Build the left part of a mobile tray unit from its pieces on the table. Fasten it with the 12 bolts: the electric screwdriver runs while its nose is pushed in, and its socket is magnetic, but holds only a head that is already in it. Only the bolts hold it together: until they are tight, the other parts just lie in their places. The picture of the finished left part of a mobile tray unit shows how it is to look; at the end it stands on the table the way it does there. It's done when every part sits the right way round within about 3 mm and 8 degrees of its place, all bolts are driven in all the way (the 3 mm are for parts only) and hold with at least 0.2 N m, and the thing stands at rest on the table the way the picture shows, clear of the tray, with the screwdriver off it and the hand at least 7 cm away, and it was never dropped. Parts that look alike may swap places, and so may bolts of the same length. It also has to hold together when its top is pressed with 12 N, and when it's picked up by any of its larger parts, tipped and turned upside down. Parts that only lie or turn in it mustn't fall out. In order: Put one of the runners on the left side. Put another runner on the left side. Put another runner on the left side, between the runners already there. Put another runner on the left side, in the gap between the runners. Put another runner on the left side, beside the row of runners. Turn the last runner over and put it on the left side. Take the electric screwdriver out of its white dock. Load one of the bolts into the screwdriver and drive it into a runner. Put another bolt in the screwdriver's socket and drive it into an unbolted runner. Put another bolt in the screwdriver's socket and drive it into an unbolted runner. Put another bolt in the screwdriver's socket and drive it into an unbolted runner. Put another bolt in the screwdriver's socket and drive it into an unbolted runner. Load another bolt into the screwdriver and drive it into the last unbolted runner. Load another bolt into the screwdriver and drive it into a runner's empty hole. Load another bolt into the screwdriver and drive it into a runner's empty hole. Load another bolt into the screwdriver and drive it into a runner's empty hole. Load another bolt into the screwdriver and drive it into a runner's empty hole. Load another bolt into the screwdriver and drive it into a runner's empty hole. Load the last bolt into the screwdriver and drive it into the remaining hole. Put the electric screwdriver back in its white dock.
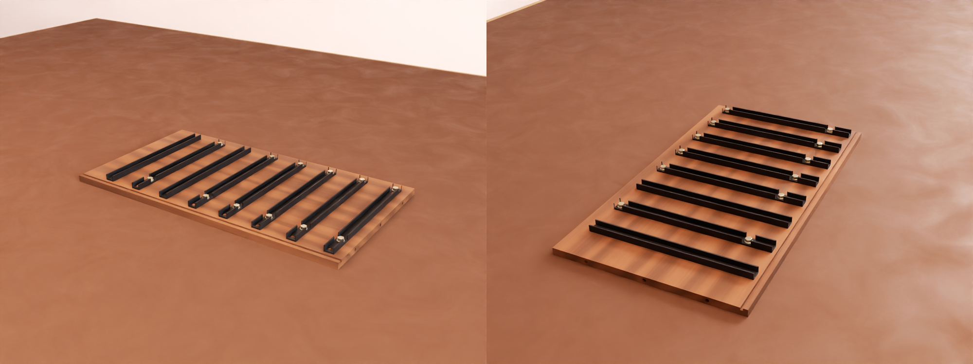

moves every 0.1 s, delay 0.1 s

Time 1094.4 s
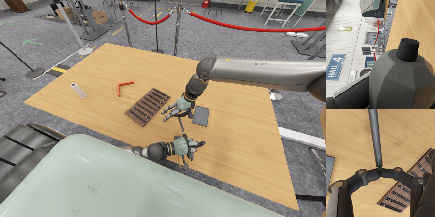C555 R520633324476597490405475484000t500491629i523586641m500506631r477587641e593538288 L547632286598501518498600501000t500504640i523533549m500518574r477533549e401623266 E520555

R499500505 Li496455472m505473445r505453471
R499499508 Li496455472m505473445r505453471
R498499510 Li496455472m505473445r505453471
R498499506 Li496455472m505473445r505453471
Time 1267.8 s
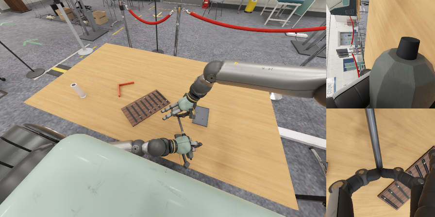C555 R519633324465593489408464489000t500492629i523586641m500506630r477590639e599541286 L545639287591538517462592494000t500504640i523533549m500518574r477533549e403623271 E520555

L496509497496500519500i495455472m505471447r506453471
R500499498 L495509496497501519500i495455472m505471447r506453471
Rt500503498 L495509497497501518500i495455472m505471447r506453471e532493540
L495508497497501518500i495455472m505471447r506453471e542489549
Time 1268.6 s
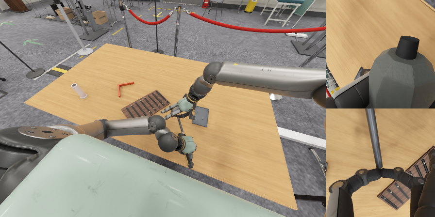C555 R519634324465593489408463489000t500492629i523586641m500506630r477590639e599542285 L540648285562578512424563487000t500504640i523533549m500518574r477533549e429619300 E520555

R500499501 Li495455472m505471447r506453471
R498499504 Li495455472m505471447r506453471
R498498509 L499500499500500502500i495455472m505471447r506453471
R498499510 Li495455472m505471447r506453471
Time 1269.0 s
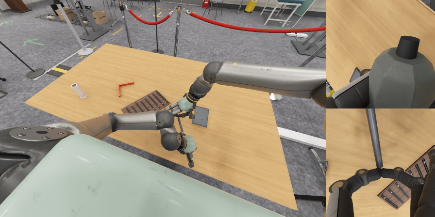C555 R519634325465593489408463489000t500492628i523586641m500506630r477590639e598542286 L539649286557581511420558487000t500504640i523533549m500518574r477533549e436617305 E520555

R499499508m500497499 Li495455472m505471447r506453471
Li495455472m505471447r506453471
Li495455472m505471447r506453471
Li495455472m505471447r506453471
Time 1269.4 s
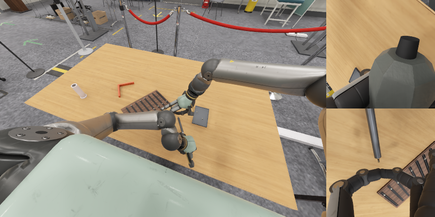C555 R519634328465593489408463489000t500493628i523586641m500504629r477590639e595542287 L539649286556582511419557486000t500504640i523533549m500518574r477533549e437616305 E520555

Li495455472m505471447r506453471
L500499499i495455472m505471447r506453471
L500499499500500500500i495455472m505471447r506453471
Li495455472m505471447r506453471
Li495455472m505471447r506453471
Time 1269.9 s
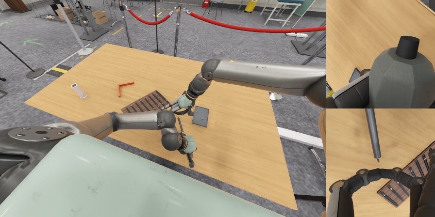C555 R519634328465593489408463489000t500493628i523586641m500504629r477590639e596542287 L539649286556582511419557486000t500504640i523533549m500518574r477533549e437616305 E520555

Li495455472m505471447r506453471
Li495455472m505471447r506453471
Li495455472m505471447r506453471
Li495455472m505471447r506453471
Li495455472m505471447r506453471
Li495455472m505471447r506453471
Li495455472m505471447r506453471
Li495455472m505471447r506453471
Li495455472m505471447r506453471
Li495455472m505471447r506453471
Li495455472m505471447r506453471
Li495455472m505471447r506453471
Li495455472m505471447r506453471
Li495455472m505471447r506453471
Li495455472m505471447r506453471
Li495455472m505471447r506453471
Li495455472m505471447r506453471
Li495455472m505471447r506453471
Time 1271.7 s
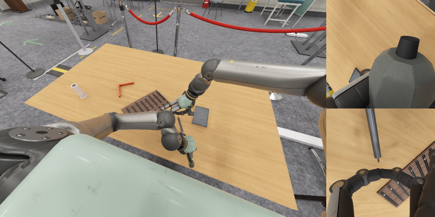C555 R519634328465593489408463489000t500493628i523586641m500504629r477591639e596542287 L539649286556582511419557486000t500504640i523533549m500518574r477533549e436617305 E520555

Li495455472m505471447r506453471
Li495455472m505471447r506453471
Li495455472m505471447r506453471
Li495455472m505471447r506453471
Li495455472m505471447r506453471
Li495455472m505471447r506453471
Li495455472m505471447r506453471
Li495455472m505471447r506453471
Li495455472m505471447r506453471
Li495455472m505471447r506453471
Li495455472m505471447r506453471
Li495455472m505471447r506453471
Li495455472m505471447r506453471
Li495455472m505471447r506453471
Li495455472m505471447r506453471
Li495455472m505471447r506453471
Li495455472m505471447r506453471
Li495455472m505471447r506453471
Li495455472m505471447r506453471
Li495455472m505471447r506453471
Li495455472m505471447r506453471
Li495455472m505471447r506453471
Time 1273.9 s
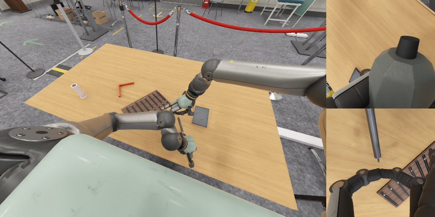C555 R519634328465593489408463489000t500493628i523586641m500504629r477591639e596542287 L539649286556582511419557486000t500504640i523533549m500518574r477533549e436617305 E520555

Li495455472m505471447r506453471
Li495455472m505471447r506453471
Li494455472m505471447r506453471
Li494455472m505471447r506453471
Li494455472m505471447r506453471
Li494455472m505471447r506453471
Li494455472m505471447r506453471
Li494455472m505471447r506453471
Li494455472m505471447r506453471
Li494455472m505471447r506453471
Li494455472m505471447r506453471
Li494455472m505471447r506453471
Li494455472m505471447r506453471
Li494455472m505471447r506453471
Li494455472m505471447r506453471
Li494455472m505471447r506453471
Li494455472m505471447r506453471
Li494455472m505471447r506453471
Li494455472m505471447r506453471
Li494455472m505471447r506453471
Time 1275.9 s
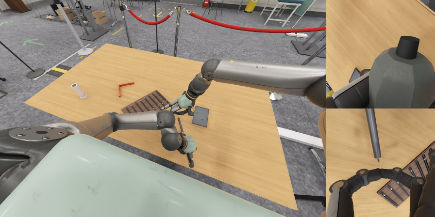C555 R519634328465593489408463489000t500493628i523586641m500504629r477591638e596542287 L539649286556582511419557486000t500504640i523533549m500518574r477533549e436617305 E520555

Li494455472m505471447r506453471
Li494455472m505471447r506453471
Li494455472m505471447r506453471
Li494455472m505471447r506453471
Li494455472m505471447r506453471
Li494455472m505471447r506453471
Li494455472m505471447r506453471
Li494455472m505471447r506453471
Li494455472m505471447r506453471
Li494455472m505471447r506453471
Li494455472m505471447r506453471
Li494455472m505471447r506453471
Li494455472m505471447r506453471
Li494455472m505471447r506453471
Li494455472m505471447r506453471
Li494455472m505471447r506453471
Li494455472m505471447r506453471
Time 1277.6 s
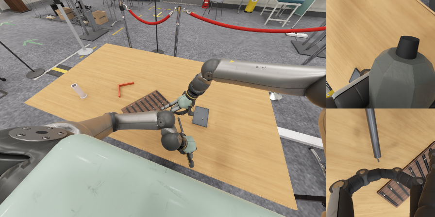C555 R519634328465593489408463489000t500493628i523586641m500504629r477591638e596542287 L539649286556582511419557486000t500504640i523533549m500518574r477533549e436617305 E520555

R500499500 Li494455472m505471447r506453471
R499499505 Li494455472m505471447r506453471
R498498512500500499500i500500499r500503498 Li494455472m505471447r506453471
R501492517t500499500i500504497m500500499r500504497 Li494455472m505471447r506453471
R506485519500501498500t500497501i500512492m500504501r500504497 Li494455472m505471447r506453471
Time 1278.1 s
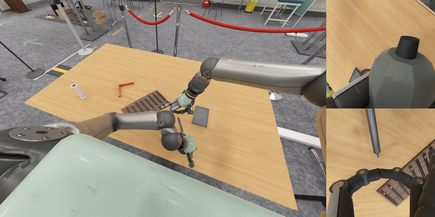C555 R518634331465593489407464489000t500493628i523586641m500504629r477592638e593541288 L539649286556582511419557486000t500504640i523533549m500518574r477533549e436617305 E520555

R518480517500502496500t500495501i500515489m500506501r500504497 Li494455472m505471447r506453471
R528479512500503494500i500512491r500504497 L500498500500500500500i494455472m505471447r506453471e498499503
R539484505499504492500r500504496 L501495503498498498500i494455472m505471447r506453471e493493508
R546492500499505490500t500498500m500502500r500504496 L501489509495495496500i494455472m505471447r506453471e486488513
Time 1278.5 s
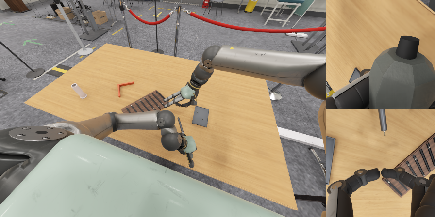C555 R526627338470595489405469492003t500489629i523600631m500509630r477596635e591535288 L539649286557582511419558486000t500504640i523533549m500518574r477533549e436616305 E520555

R549504497499505490500 L502481518490491492500i494455472m505471447r506453471
R549516495498505490500r500506494 L502472528486486489500i494455472m505471447r506453471
R544527494498505490500 L500465537483483485500i494455472m505471447r506453471
R538533494499504491500 L497461546481481483500i494455472m505471447r506453471e460494492
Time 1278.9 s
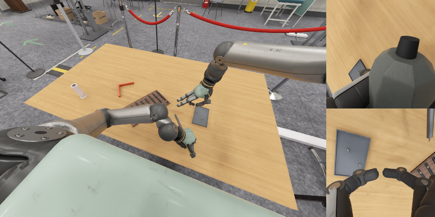C555 R547628338483598489402483499006t500488629i523603629m500511630r477596635e596532286 L540641294564576508430563467000t500504640i523533549m500518574r477533549e427612308 E520555

R530537493500503493500 L492459554480480482500i494455472m505471447r506453471
R523538493500502495500 L489460558480479482500i494455472m505471447r506453471
R516536494500502496500e498518504 L484463563480479481500i494455472m505471447r506453471
R509529497 L480467566481479481500i494455472m505471447r506453471e468491488
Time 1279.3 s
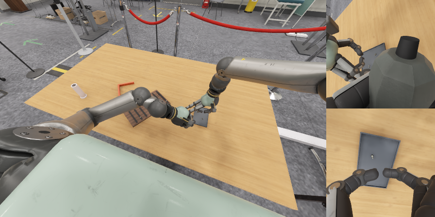C555 R561644336493599488400493504006t500488629i523603629m500511630r477598633e598539285 L538624316580559510462562431000t500504640i523533549m500518574r477533549e411608305 E520555

R504519499 L474470570481479482500i494455472m505471447r506453471
R501512499 L470475571480480482500i494455472m505471447r506453471
R500503500 L465480573481479482500i494455472m505471447r506453471
L458487574480479482500i494455472m505471447r506453471
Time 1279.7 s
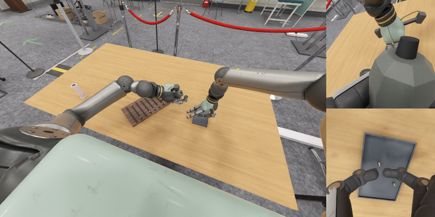C555 R563653335494599488400495505006t500488629i523603629m500511630r477598633e598544286 L527611347589540521502543410000t500504640i523533549m500518574r477533549e399604300 E520555

L453492573480479482500i494455472m505471447r506453471
L449497573480479482500i494455472m505471447r506453471
L448505569481479483500i494455472m505471447r506453471
L447511567481479483500i494455472m505471447r506453471
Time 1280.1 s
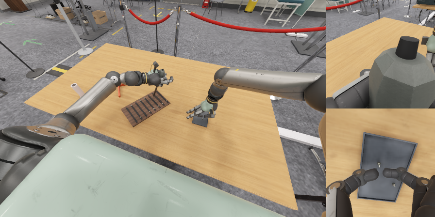C555 R563654335494599489400495505006t500488629i523603629m500511630r477598633e598545286 L507607380589524539538508408000t500504640i523533549m500518574r477533549e395604295 E520555

L453517555483482486500i494455472m505471447r506453471
L459521544485485488500i494455472m505471447r506453471
L473520529490490492500i494455472m505471447r506453471e508504503
L485518517494493496500i494455472m505471447r506453471
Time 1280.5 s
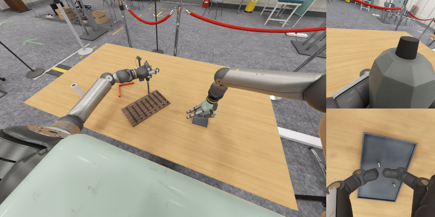C555 R563654335494599489400495505006t500488629i523603629m500511630r477598633e598545286 L486614405581516557559474423000t500504640i523533549m500518574r477533549e399608294 E520555

L495512507i494455472m505471447r506453471
L499507501i494455472m505471447r506453471
Li494455472m505471447r506453471
Li494455472m505471447r506453471
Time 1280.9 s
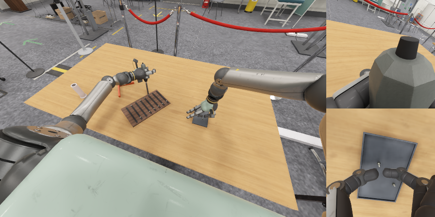C555 R563654335494599489400495505006t500488629i523603629m500511630r477598633e598545286 L481620411578516561562468428000t500504640i523533549m500518574r477533549e400609294 E520555

L501498498i494455472m505471447r506453471
Li494455472m505471447r506453471
Li494455472m505471447r506453471
L501498499499500500500i494455472m505471447r506453471
Li494455472m505471447r506453471
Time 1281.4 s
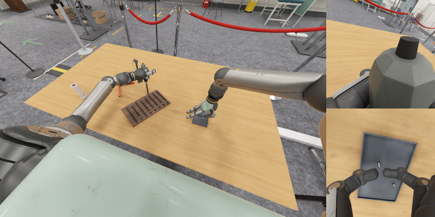C555 R563654335494599489400495505006t500488629i523603629m500511630r477598633e598545286 L481621411578516561562468429000t500504640i523533549m500518574r477533549e400609294 E520555

Li494455472m505471447r506453471
L500498498i494455472m505471447r506453471
Li494455472m505471447r506453471
Li494455472m505471447r506453471
Li494455472m505471447r506453471
Li494455472m505471447r506453471
Li494455472m505471447r506453471
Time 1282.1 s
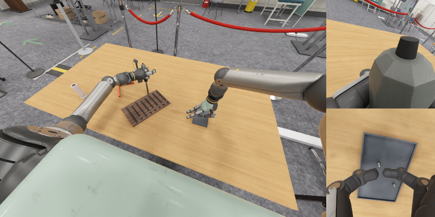C555 R563654335494599489400495505006t500488629i523603629m500511630r477598633e598545286 L481621411578516561562467429000t500504640i523533549m500518574r477533549e400609294 E520555

Li494455472m505471447r506453471
Li494455472m505471447r506453471
Li494455472m505471447r506453471
Li494455472m505471447r506453471
Li494455472m505471447r506453471
Li494455472m505471447r506453471
Li494455472m505471447r506453471
Li494455472m505471447r506453471
Li494455472m505471447r506453471
Li494455472m505471447r506453471
Li494455472m505471447r506453471
Li494455472m505471447r506453471
Li494455472m505471447r506453471
Li494455472m505471447r506453471
Li494455472m505471447r506453471
Li494455472m505471447r506453471
Li494455472m505471447r506453471
Li494455472m505471447r506453471
Li494455472m505471447r506453471
Li494455472m505471447r506453471
R501500499500499500500 Li494455472m505471447r506453471
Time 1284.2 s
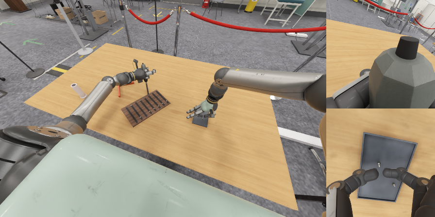C555 R563654335494599489400495505006t500488629i523603629m500511630r477598633e598545286 L481621411578516561562467429000t500504640i523533549m500518574r477533549e400609294 E520555

R501501499 Li494455472m505471447r506453471
R500502498500498500500 Li494455472m505471447r506453471
R500503498500497500500 Li494455472m505471447r506453471
R500504499500496500500 Li494455472m505471447r506453471
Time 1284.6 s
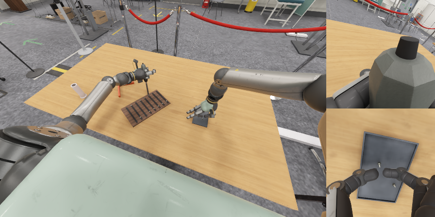C555 R563654335495599488400495503006t500488629i523603629m500511630r477598633e598545286 L481621411578516561562467429000t500504640i523533549m500518574r477533549e400609294 E520555

R500505499500497500500 Li494455472m505471447r506453471
R500506498500498500500 Li494455472m505471447r506453471
R501505498 Li494455472m505471447r506453471
R501505499 Li494455472m505471447r506453471
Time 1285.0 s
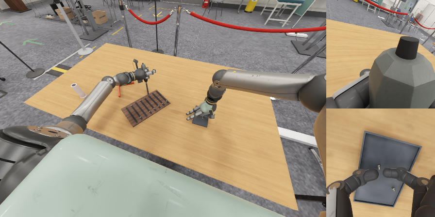C555 R563657335495599488400495499006t500488629i523603629m500511630r477598633e596546287 L481621411578516561562467429000t500504640i523533549m500518574r477533549e400609294 E520555

R501505499 Li494455472m505471447r506453471
R501504499 Li494455472m505471447r506453471
R501502499 Li494455472m505471447r506453471
R500499498 Li494455472m505471447r506453471
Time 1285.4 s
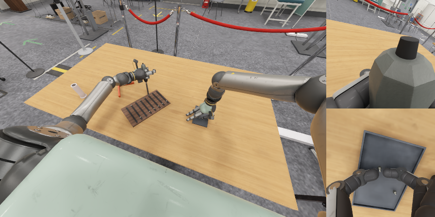C555 R563659335495599488400495499006t500488628i523603629m500511630r477598633e596548287 L481621411578516561562467429000t500504640i523533549m500518574r477533549e400609294 E520555

Li494455472m505471447r506453471
Rt500499501 Li494455472m505471447r506453471
Li494455472m505471447r506453471
Li494455472m505471447r506453471
R501499499t500499501 Li494455472m505471447r506453471
Li494455472m505471447r506453471
Rt500499501 Li494455472m505471447r506453471
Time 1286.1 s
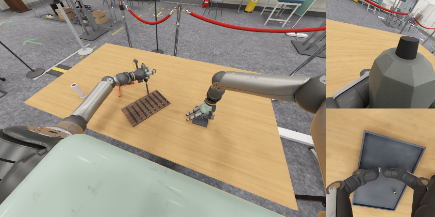C555 R563659335495599488400495499006t500488629i523603629m500511630r477598633e596548287 L481621411578516561562467429000t500504640i523533549m500518574r477533549e400609294 E520555

Li494455472m505471447r506453471
Li494455472m505471447r506453471
Li494455472m505471447r506453471
Li494455472m505471447r506453471
Li494455472m505471447r506453471
Rt500499501 Li494455472m505471447r506453471
Li494455472m505471447r506453471
Li494455472m505471447r506453471
Li494455472m505471447r506453471
